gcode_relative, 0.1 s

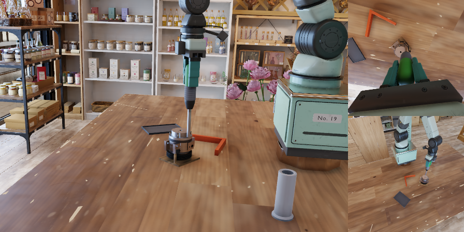R 380 100 251, 0 0 -100, -40 92 0, 33. Camera 312 1167 430, 10 -96 -26, -99 -11 3

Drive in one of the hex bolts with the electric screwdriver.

G91 G1 X0.0 Y-0.4 Z1.5 A0.0 B0.0 C0.0 S23.5
